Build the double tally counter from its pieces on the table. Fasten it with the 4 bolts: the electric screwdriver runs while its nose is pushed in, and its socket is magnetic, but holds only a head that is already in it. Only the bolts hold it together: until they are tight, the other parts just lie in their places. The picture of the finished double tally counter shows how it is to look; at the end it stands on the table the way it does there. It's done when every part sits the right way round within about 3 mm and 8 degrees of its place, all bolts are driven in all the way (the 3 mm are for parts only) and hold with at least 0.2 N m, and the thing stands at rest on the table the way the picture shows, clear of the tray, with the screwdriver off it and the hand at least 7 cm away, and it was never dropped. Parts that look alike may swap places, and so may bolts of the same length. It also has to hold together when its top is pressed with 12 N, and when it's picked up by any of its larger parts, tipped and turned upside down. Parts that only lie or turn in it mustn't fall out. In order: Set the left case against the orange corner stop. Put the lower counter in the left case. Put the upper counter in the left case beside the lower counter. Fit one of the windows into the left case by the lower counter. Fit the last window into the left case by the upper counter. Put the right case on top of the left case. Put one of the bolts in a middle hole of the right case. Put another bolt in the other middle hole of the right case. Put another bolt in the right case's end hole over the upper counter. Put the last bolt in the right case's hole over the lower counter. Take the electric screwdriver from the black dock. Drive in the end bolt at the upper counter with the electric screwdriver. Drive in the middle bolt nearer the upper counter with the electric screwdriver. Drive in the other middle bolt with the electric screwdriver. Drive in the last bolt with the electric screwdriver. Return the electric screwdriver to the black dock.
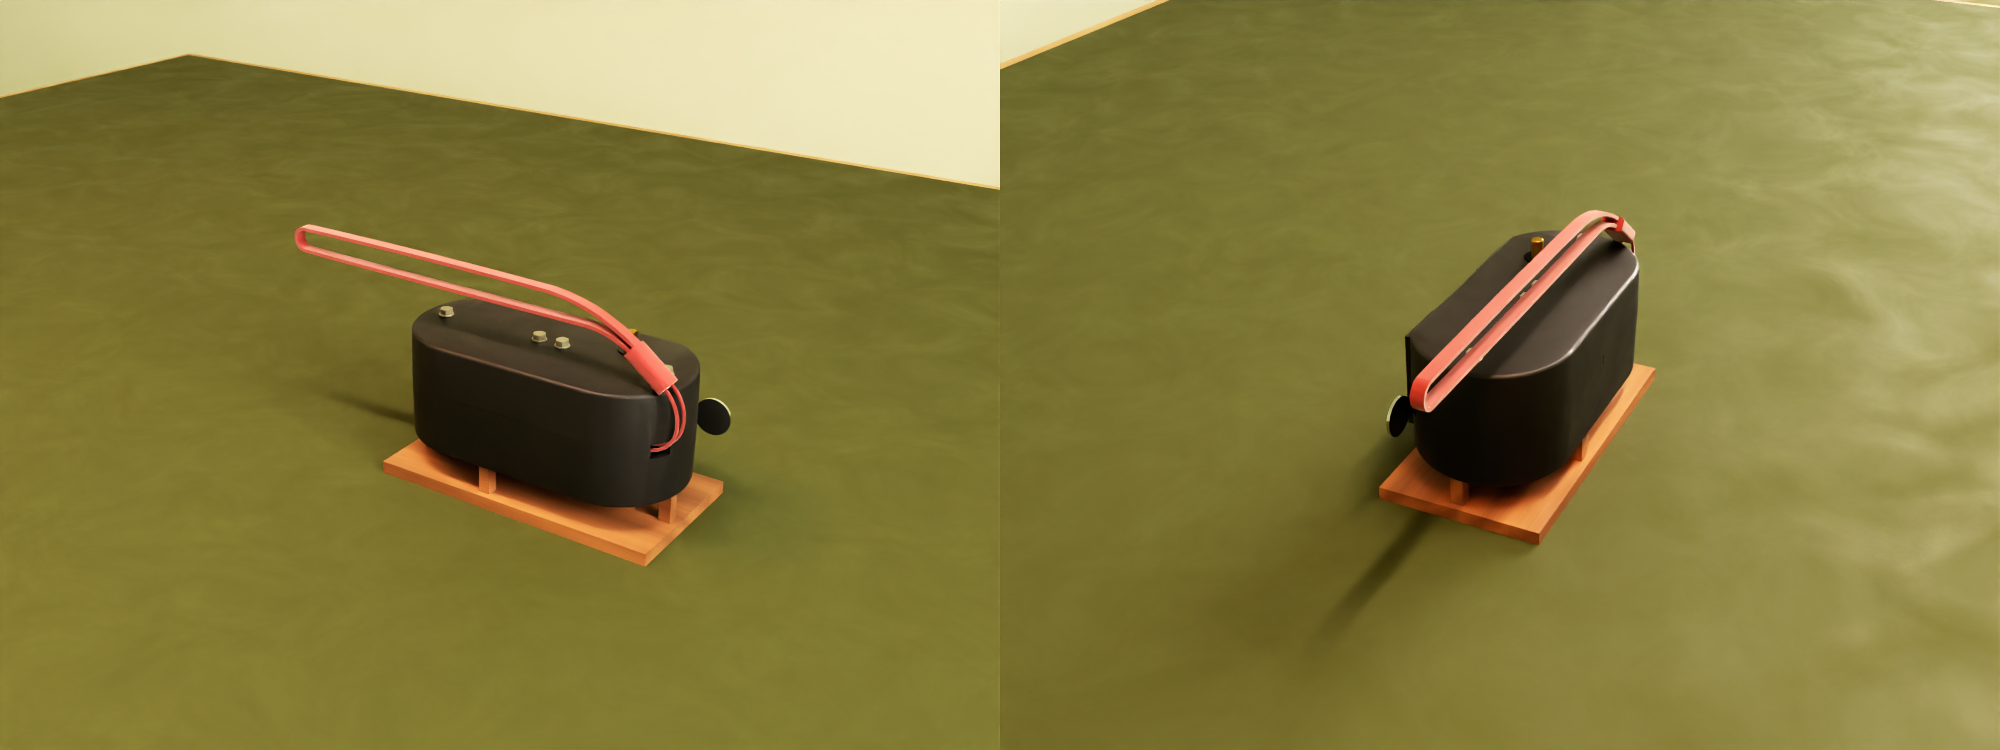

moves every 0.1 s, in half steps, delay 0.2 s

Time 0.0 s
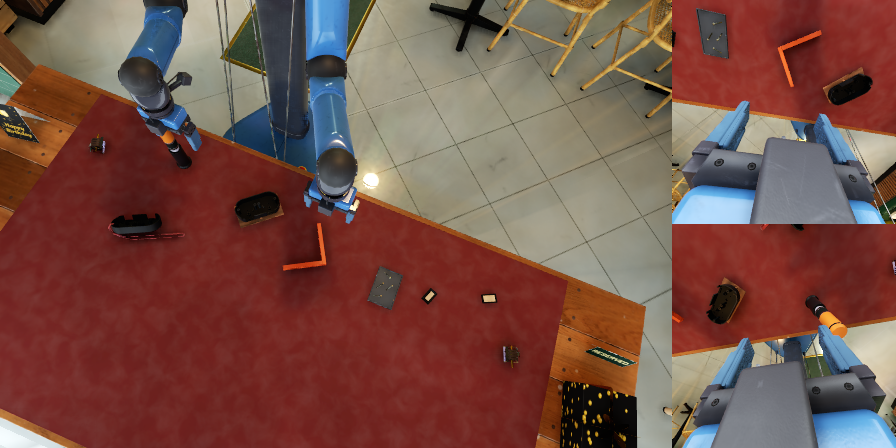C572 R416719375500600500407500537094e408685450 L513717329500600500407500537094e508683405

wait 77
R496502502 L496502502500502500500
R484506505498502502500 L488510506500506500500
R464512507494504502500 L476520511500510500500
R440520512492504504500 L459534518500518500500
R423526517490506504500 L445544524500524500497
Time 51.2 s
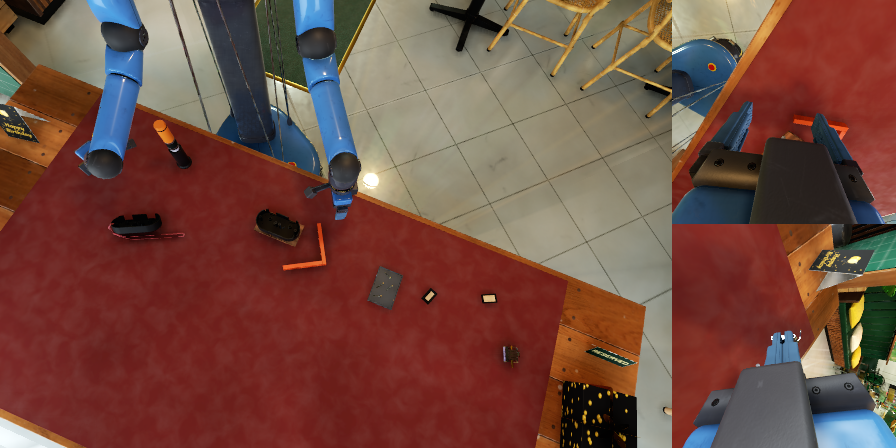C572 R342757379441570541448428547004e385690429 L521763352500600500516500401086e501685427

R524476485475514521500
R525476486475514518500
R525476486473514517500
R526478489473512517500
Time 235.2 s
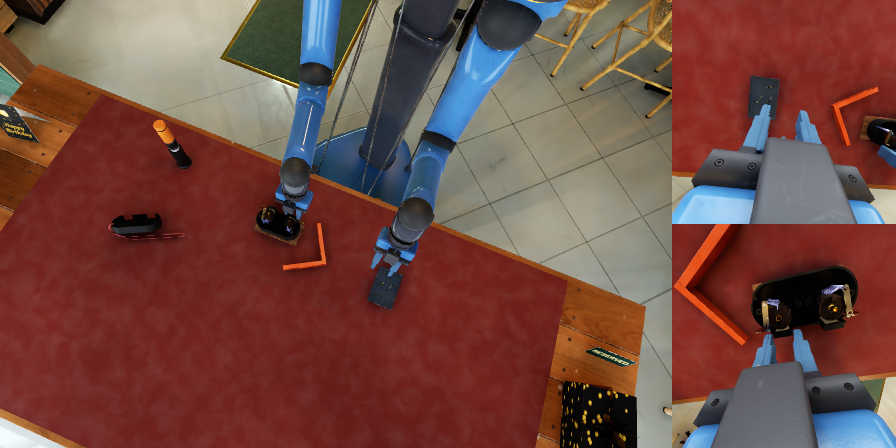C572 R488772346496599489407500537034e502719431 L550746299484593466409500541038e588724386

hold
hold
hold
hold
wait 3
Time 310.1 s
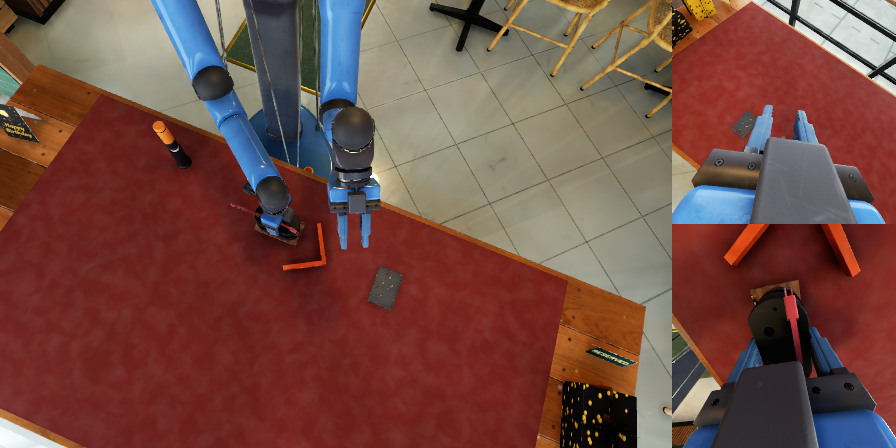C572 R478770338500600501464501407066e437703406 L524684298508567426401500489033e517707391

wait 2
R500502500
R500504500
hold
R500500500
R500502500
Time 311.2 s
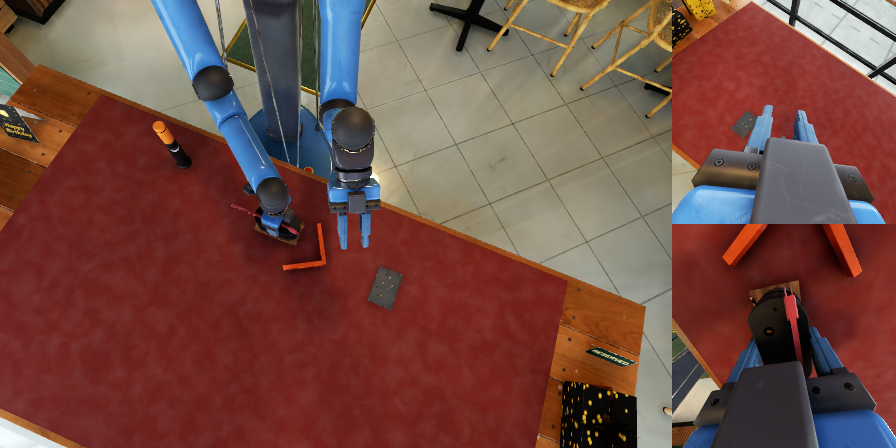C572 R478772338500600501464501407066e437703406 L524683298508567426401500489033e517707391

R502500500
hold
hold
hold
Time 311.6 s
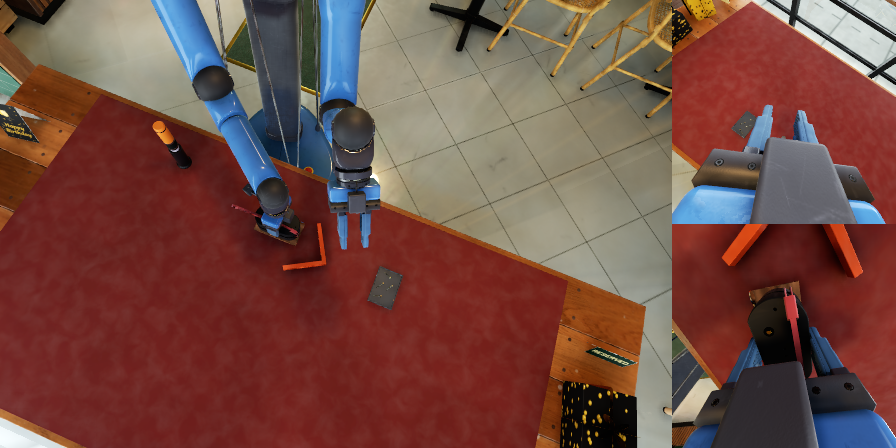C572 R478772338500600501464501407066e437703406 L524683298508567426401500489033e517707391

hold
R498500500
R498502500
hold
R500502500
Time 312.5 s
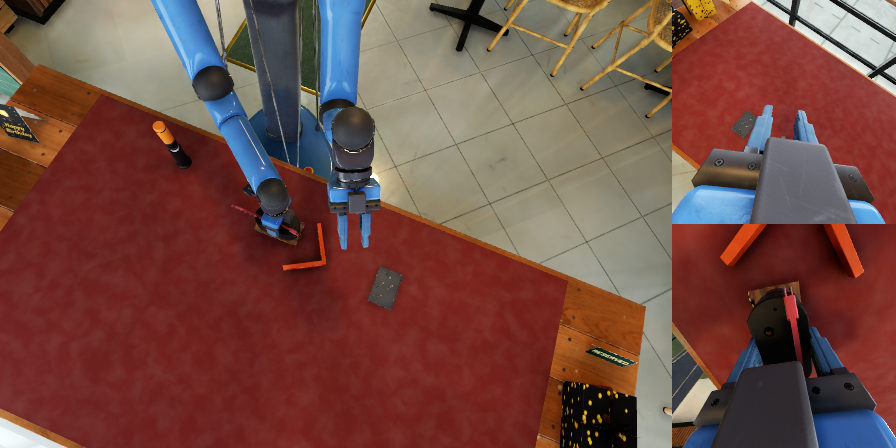C572 R478773338500600501464501407066e437703406 L524684298508567426401500489033e517707391

R499502504
hold
hold
R500500500
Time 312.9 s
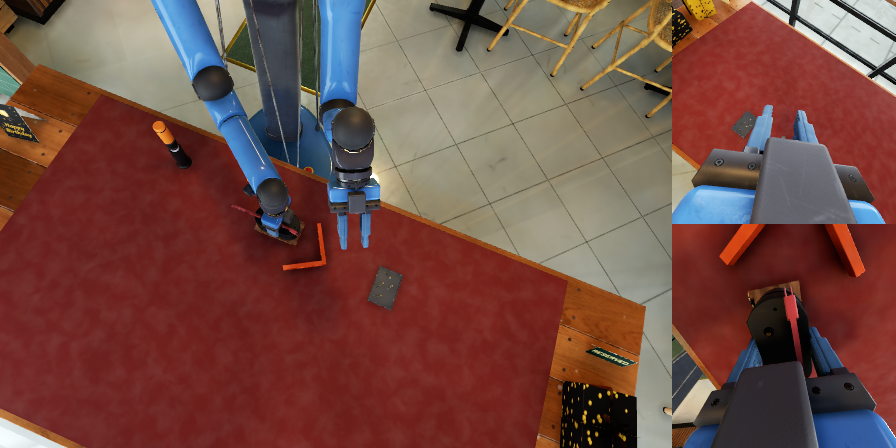C572 R478773338500600500464500407066e437703406 L524684298508567426401500489033e517707391

R498500500
R499502498
hold
R502502499
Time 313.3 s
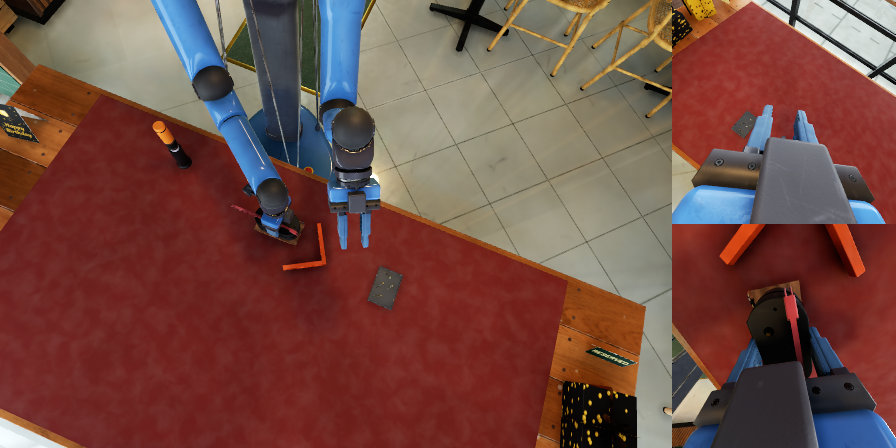C572 R478773338500600501464501407066e437703406 L524683298508567426401500489033e517707391

R504502499
R504502501
hold
R501498502
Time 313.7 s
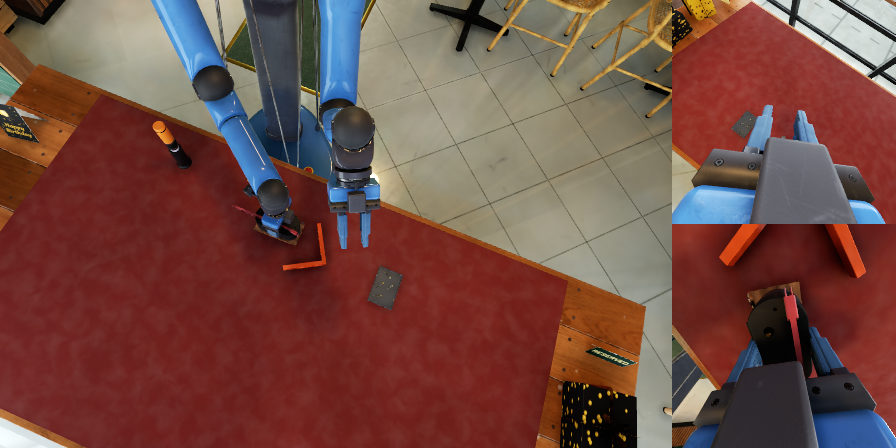C572 R478774338500600501464501407066e438702405 L524683298508567426401500489033e517707391

hold
R498500501
R496500501
hold
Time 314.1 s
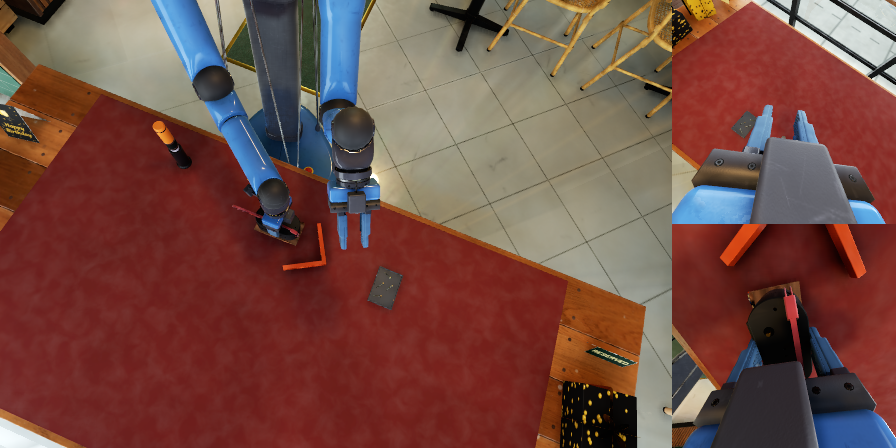C572 R478773338500600500464500407066e438703406 L524683298508567426401500489033e517707391

R497500497
hold
R500498498
R502498499
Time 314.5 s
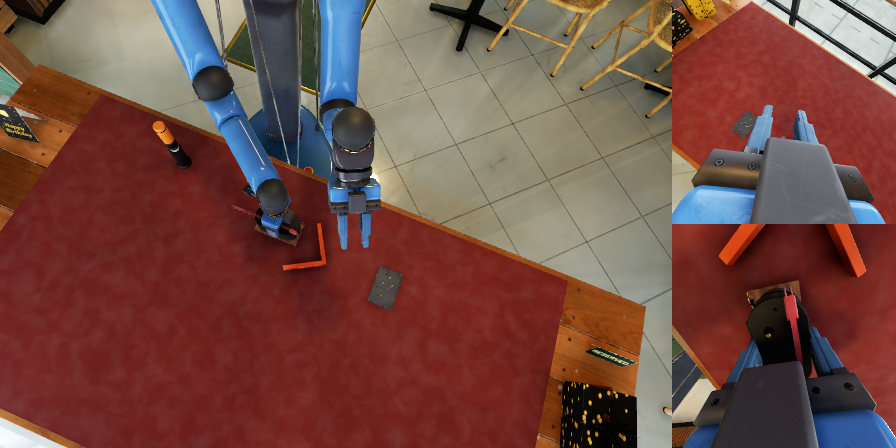C572 R478774338500600501464501407066e437703406 L524683298508567426401500489033e517707391

R504498501
hold
R500500502
hold
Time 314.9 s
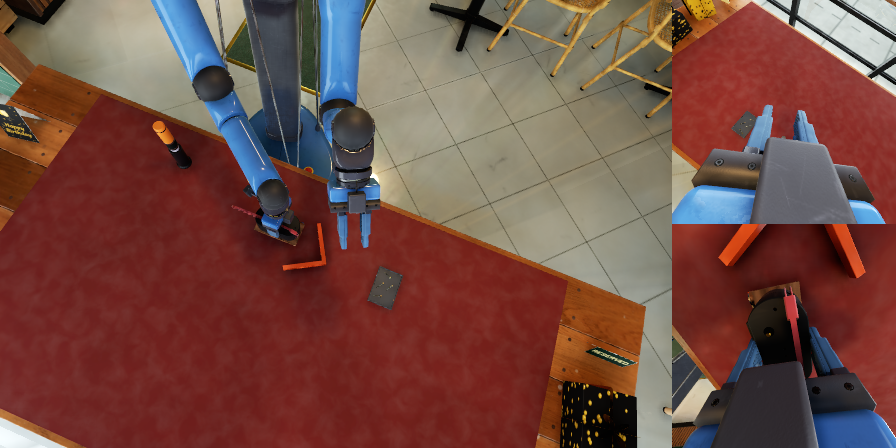C572 R478773337500600500464500407066e438703405 L524683298508567426401500489033e517707391

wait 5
R500500502
R500502502
R500504500
R498504501500502502500
hold
R500504502
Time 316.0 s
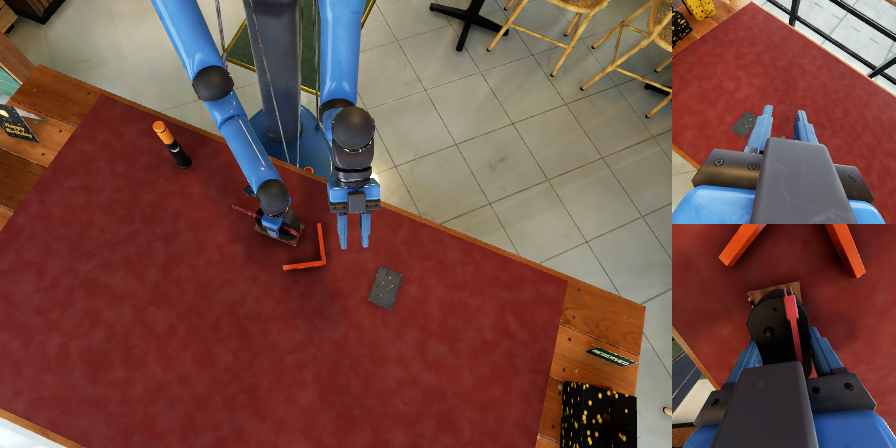C572 R478774337500600500464500407066e437703405 L524683298508567426401500489033e517707391

R501502502500498500500
R501502502500496500500
R500502500
R500502500502500499500
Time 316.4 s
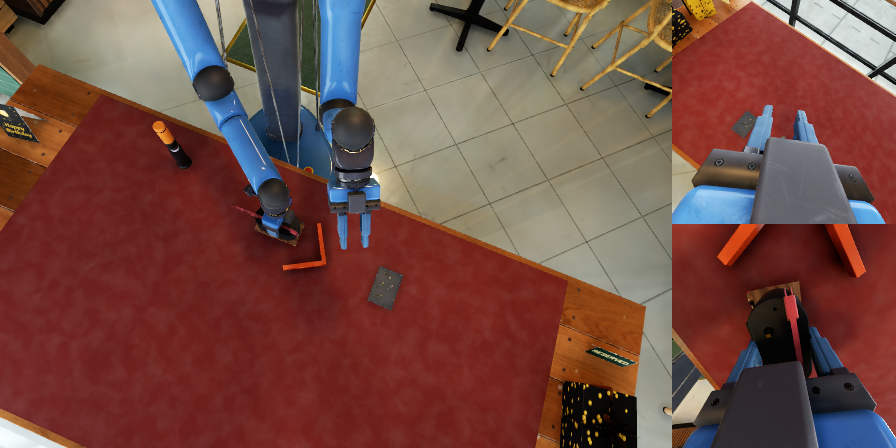C572 R478774338499600500464500407066e438703406 L524684298508567426401500489033e517707391

hold
R502504499
R502504499500500500500
hold
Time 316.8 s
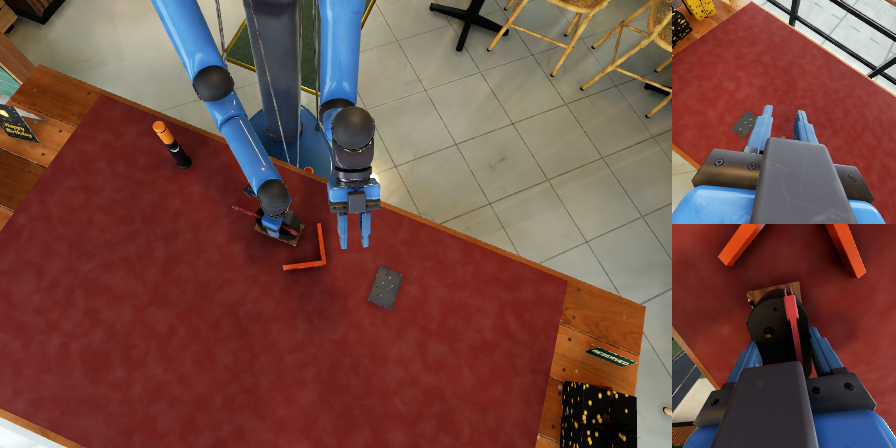C572 R478774337500600501465500406066e438702405 L524683298508567426401500489033e517707391

R502504500
hold
R500502500
hold
hold
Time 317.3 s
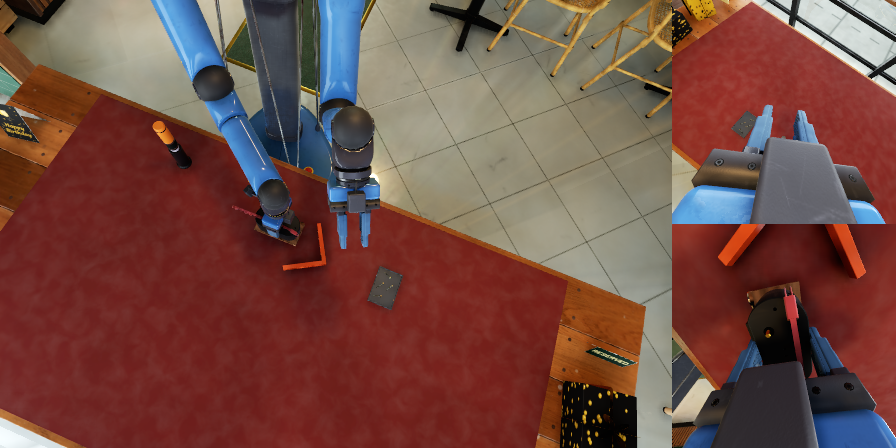C572 R478774337499600500465500406066e438702405 L524683298508567426401500489033e517707391

hold
hold
R502502500500500500518
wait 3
R500500500
hold
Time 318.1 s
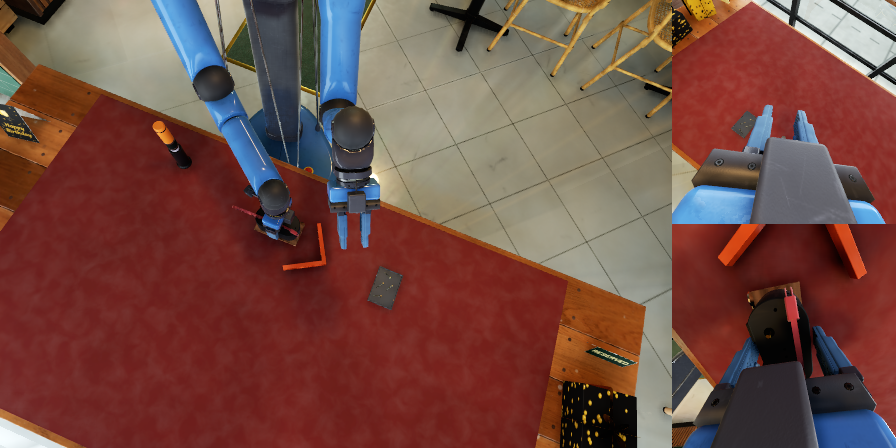C572 R478774337499600500465500406084e438702405 L524683298508567426401500489033e517707391

hold
hold
hold
hold
hold
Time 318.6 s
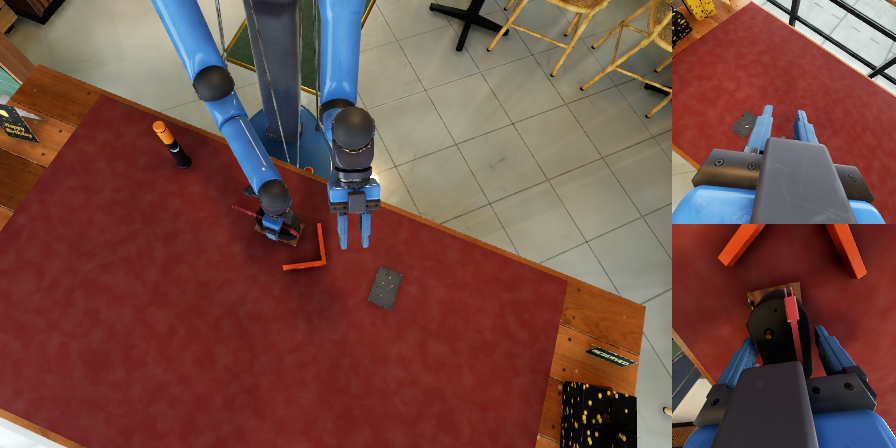C572 R478774337499600500465500406084e438702405 L524683298508567426401500489033e517707391

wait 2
R500496500
R500492500
R500482502
R498470501
R500456500
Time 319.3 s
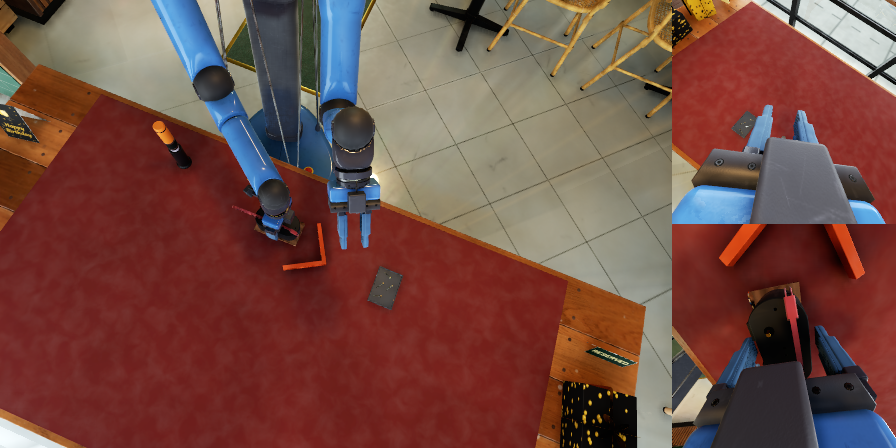C572 R478773337499600500465500406084e438702405 L524683298508567426401500489033e517707391

R500448500
R500446502
R500450502
R500460500
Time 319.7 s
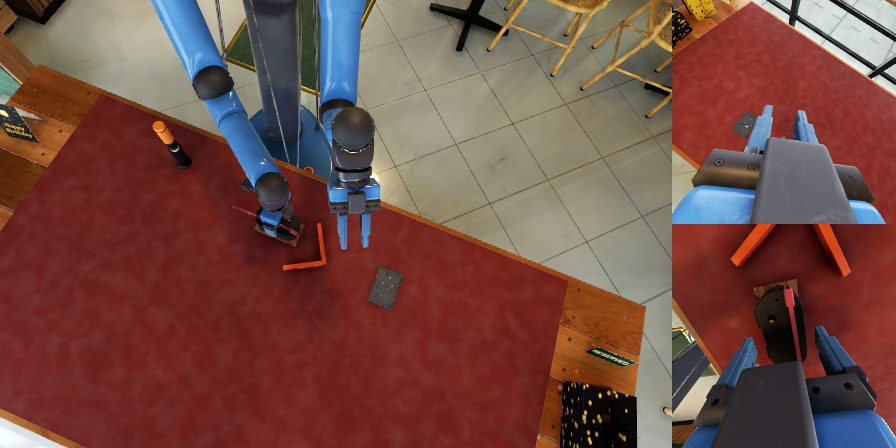C572 R478763338500600500465500406084e437703406 L524683298508567426401500489033e517707391

R502474500
hold
R500496500
hold
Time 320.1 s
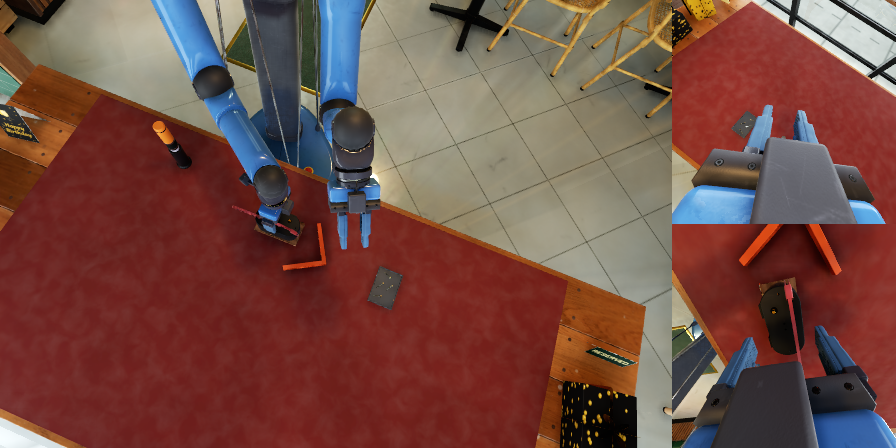C572 R478755338500600500465500406084e437703406 L524683298508567426401500489033e517707391

hold
R500500500
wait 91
L501506502501498504500
L502514507504494509504
L507526512506488516500
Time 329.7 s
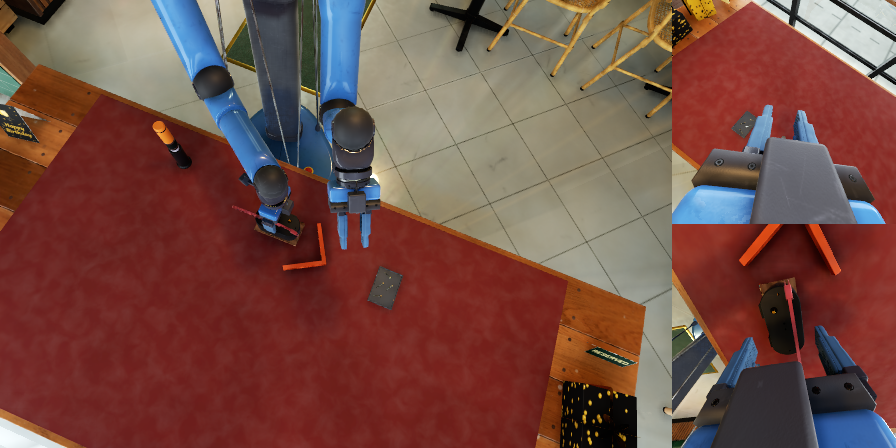C572 R478755338499600500465500406084e437703406 L524683298508567426401500489033e517707391

L509536514507484522500
L510542517508482527500
L510542519509482529500
L509542521509482529500
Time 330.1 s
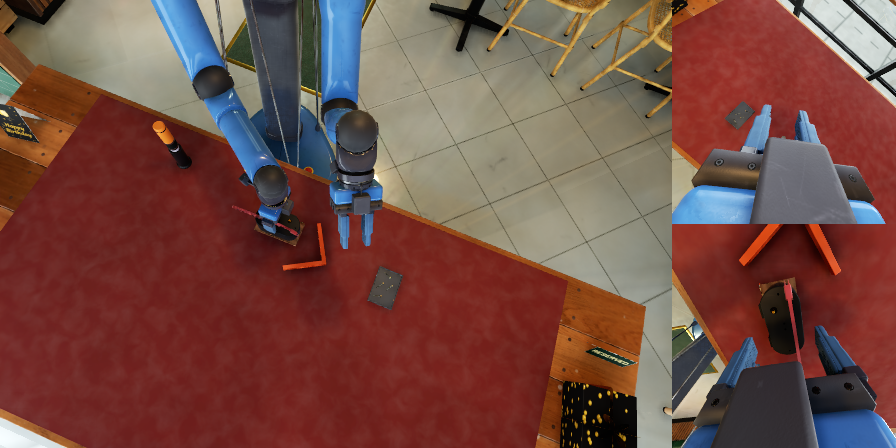C572 R478755338500600500465500406084e437703406 L525689300506571430403489480037e518708394

L507542520509482529500
L508542518509482529500
L510544519510482527500
L512542519508480527500
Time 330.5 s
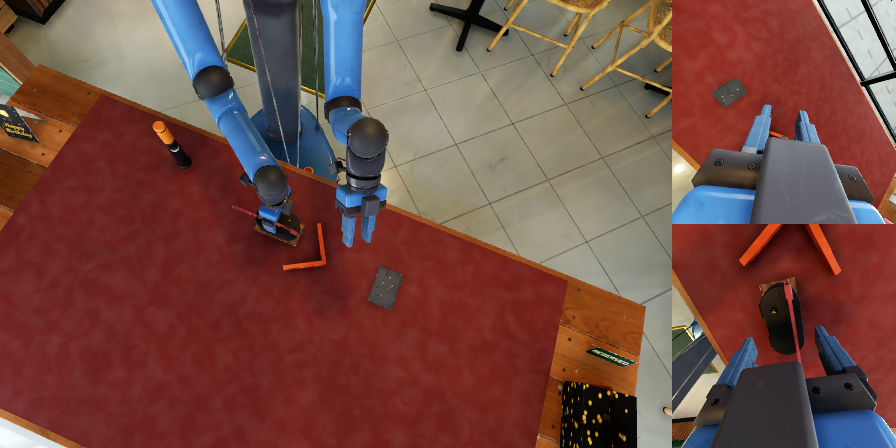C572 R478755338500600500465500406084e437703406 L527699305499576435411470466037e520711398

L510542517509480529500
L510540517509482529500
L510542517509482529505
L510542517509482529500
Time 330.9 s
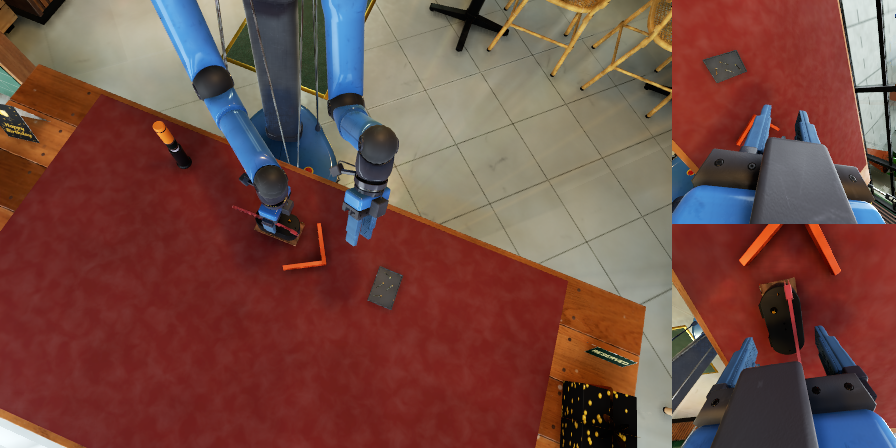C572 R478755338500600500465500406084e437703406 L530708308491580440426455450037e523714403

L510542517510482527500
L510540519508482527500
L508540518508482529503
L508540518509482529500
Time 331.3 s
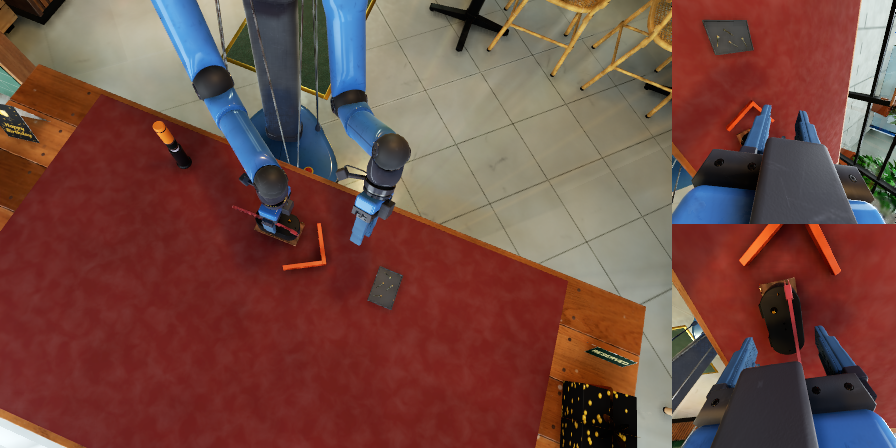C572 R478755338500600500465500406084e437703406 L532718312482581445445445437037e525716408

L510540517510480527500
L510540517510480527500
L508540516509482529500
L508540516509482529500
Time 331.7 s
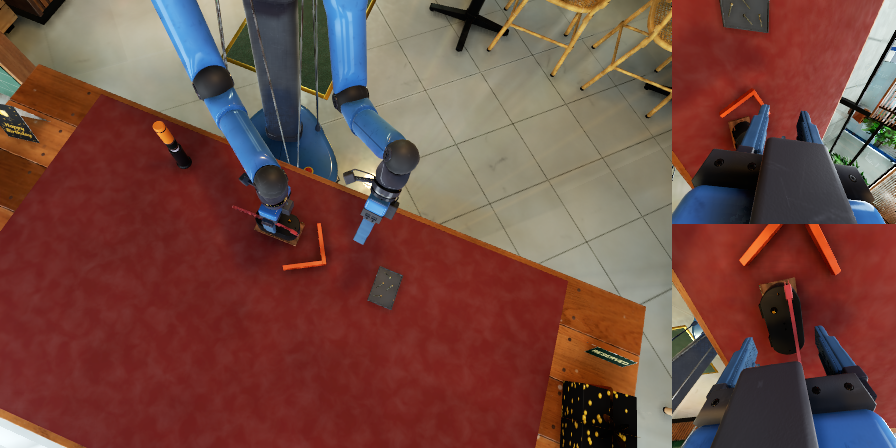C572 R478755338500600500465500406084e437703406 L534727316472580447467440427042e526718413

L511540515508482529500
L513538515508482527500
L510538517510480527503
L508538516509480529500
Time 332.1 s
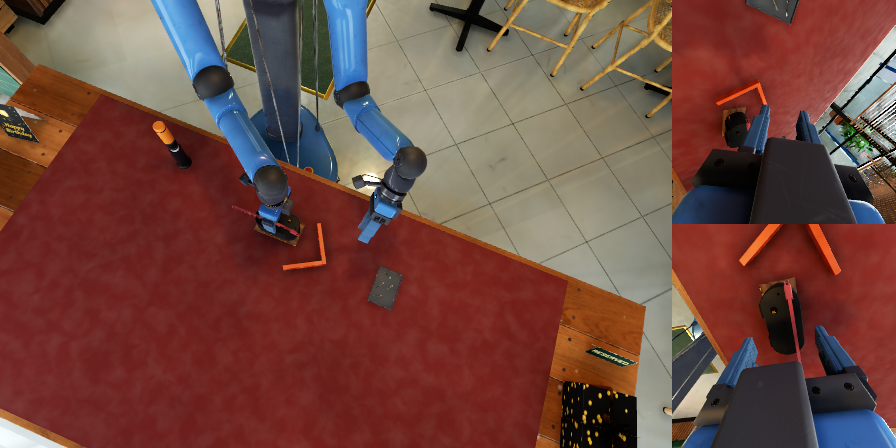C572 R478755338500600500465500406084e437703406 L536736319462576448492441420040e527720418

L508540516509482529500
L509538514510482527500
L511538513508482527500
L511538513508480529500
